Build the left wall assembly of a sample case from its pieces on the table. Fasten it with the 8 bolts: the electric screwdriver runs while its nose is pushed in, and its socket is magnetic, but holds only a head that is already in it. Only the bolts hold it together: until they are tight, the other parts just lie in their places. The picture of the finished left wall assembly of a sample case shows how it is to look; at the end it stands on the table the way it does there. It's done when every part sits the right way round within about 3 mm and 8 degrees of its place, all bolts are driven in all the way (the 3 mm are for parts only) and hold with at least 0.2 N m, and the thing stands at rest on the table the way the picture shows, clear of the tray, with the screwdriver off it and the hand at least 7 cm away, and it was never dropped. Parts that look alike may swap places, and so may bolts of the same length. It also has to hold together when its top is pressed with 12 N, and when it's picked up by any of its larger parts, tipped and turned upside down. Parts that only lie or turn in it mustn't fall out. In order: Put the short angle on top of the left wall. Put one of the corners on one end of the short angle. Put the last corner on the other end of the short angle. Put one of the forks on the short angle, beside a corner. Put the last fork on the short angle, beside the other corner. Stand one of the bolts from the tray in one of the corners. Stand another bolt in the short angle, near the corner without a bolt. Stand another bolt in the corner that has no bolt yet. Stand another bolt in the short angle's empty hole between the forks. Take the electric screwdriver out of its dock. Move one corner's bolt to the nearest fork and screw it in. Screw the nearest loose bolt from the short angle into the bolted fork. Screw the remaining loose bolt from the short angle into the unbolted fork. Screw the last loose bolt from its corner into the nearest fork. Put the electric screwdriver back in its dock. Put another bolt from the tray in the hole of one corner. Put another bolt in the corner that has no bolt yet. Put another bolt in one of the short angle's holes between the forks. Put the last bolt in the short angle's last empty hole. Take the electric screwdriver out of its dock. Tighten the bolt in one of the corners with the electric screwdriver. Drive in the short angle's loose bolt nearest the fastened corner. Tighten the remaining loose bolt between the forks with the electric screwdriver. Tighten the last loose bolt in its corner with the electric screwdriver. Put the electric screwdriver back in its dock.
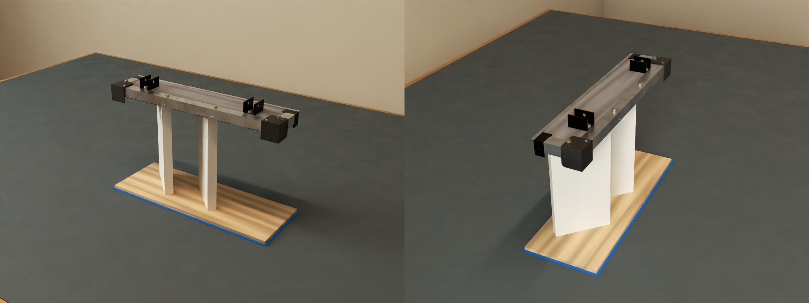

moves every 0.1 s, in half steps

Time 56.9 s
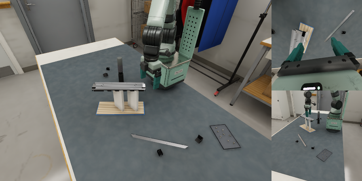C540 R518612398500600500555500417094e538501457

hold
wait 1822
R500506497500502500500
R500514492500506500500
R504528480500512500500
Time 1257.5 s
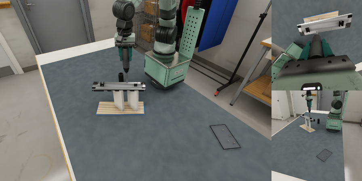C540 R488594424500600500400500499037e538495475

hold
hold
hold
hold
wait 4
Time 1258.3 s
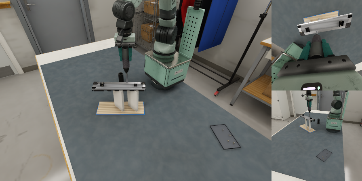C540 R488594424500600500400500499037e538495475

hold
hold
hold
hold
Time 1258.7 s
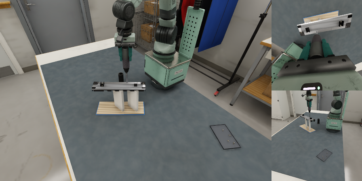C540 R488594424500600500400500499037e538495475

hold
hold
hold
hold
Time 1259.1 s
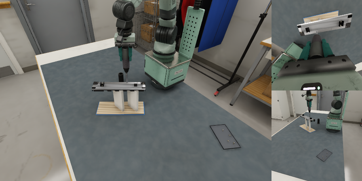C540 R488594424500600500400500499037e538495475

hold
hold
hold
hold
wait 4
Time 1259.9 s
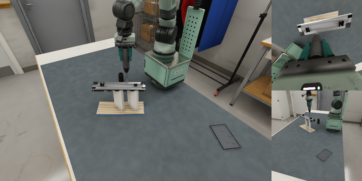C540 R488594424500600500400500499037e538495475

hold
hold
hold
hold
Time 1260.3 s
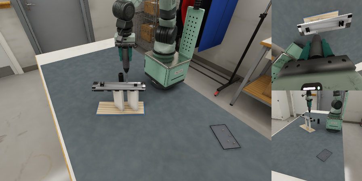C540 R488594424500600500400500499037e538495475

hold
hold
hold
hold
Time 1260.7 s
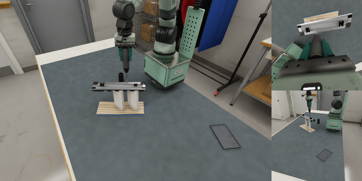C540 R488594424500600500400500499037e538495475

hold
hold
hold
hold
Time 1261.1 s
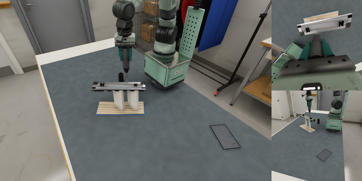C540 R488594424500600500400500499037e538495475

hold
hold
hold
hold
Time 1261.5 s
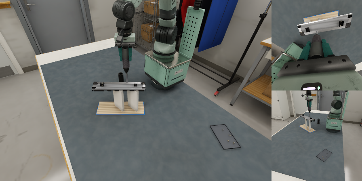C540 R488594424500600500400500499037e538495475

hold
hold
hold
hold
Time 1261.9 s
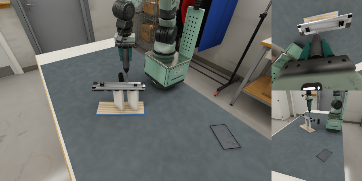C540 R488594424500600500400500499037e538495475

hold
hold
hold
hold
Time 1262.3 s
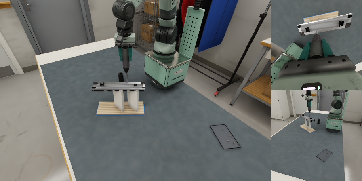C540 R488594424500600500400500499037e538495475

hold
hold
hold
R501494499
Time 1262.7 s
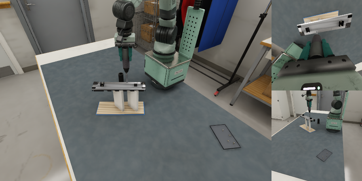C540 R488594424500600500400500499037e538495475

R501484499
R504470499
R509458498
R530464494
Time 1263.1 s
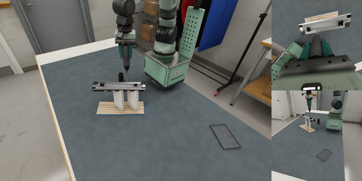C540 R489589424500600500400500499037e539495477

R556480490
R563498489
R547506490
R526510493
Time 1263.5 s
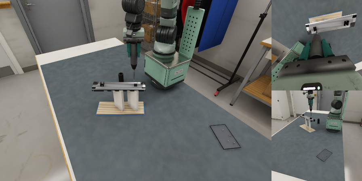C540 R499588422500600500400500499037e543494481

R511512498
R503510500
R501508499
hold
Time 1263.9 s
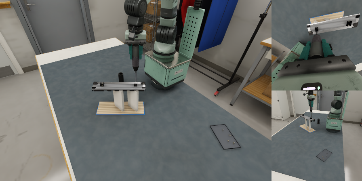C540 R501591421500600500400500499037e543494480

R500500500
hold
hold
hold
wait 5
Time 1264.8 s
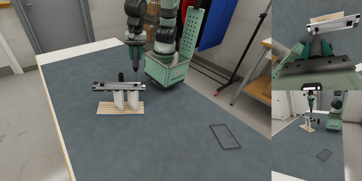C540 R501591421500600500400500499037e543494480

hold
hold
hold
hold
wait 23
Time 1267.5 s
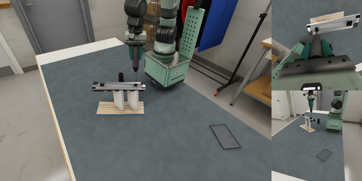C540 R501591421500600500400500499037e543494480

hold
hold
hold
hold
hold
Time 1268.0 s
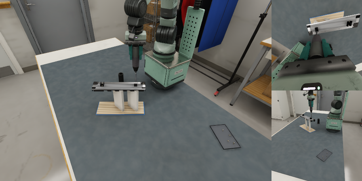C540 R501591421500600500400500499037e543494480

hold
hold
hold
hold
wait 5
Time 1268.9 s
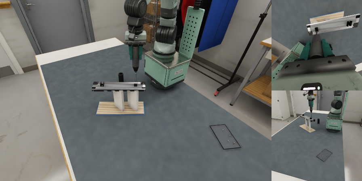C540 R501591421500600500400500499037e543494480

hold
hold
hold
hold
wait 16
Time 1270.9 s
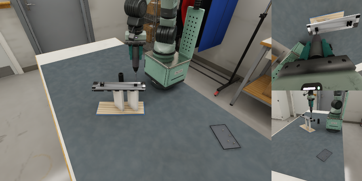C540 R501591421500600500400500499037e543494480

hold
hold
hold
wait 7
R499500499
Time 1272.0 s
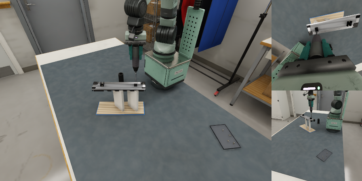C540 R501591421500600500400500499037e543494480

R499502499
R499506501
R499508501
R500506500
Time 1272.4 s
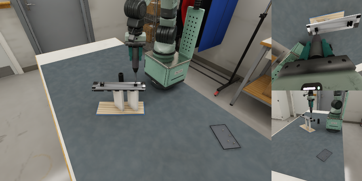C540 R501593421500600500400500499037e542494479

R500504500
R501504501
R500506500
R501506499
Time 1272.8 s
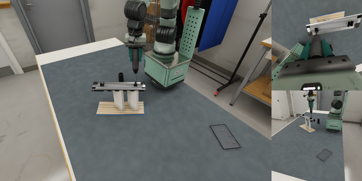C540 R501594421500600500400500499037e542494479

R500506500
R501504501
R500508500
R500508500
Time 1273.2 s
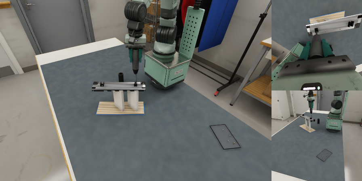C540 R501595421500600500400500499037e542494478

R499508499
hold
R500508500
hold
